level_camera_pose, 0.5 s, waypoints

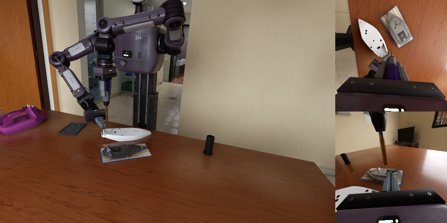R -292 392 861, 62 19 -76, -78 0 -63, 2. L -268 224 850, 0 100 0, -28 0 -96, 29. Base. Camera 493, 3 32 95, 100 -8 0
R427598465562519424422500437002 L433556462500600500472500404029 B500500500

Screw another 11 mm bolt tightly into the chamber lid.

R427598465562520424422500437000 L428553464500600500472500404000
